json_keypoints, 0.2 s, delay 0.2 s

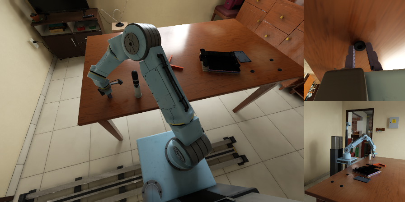R 482 329 21, 0 0 -100, 87 50 0, 25. Base. Camera 8 168 624, 52 -13 -84, -24 -97 0
{"arm": {"points": [481.6, 329.4, 140.6, 462.2, 317.8, 20.6, 501.4, 340.4, 20.6]}, "base": [0.0, 0.0, 0.000]}

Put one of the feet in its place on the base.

{"arm": {"points": [481.5, 328.8, 200.9, 473.1, 323.5, 80.9, 490.4, 333.4, 80.9]}}
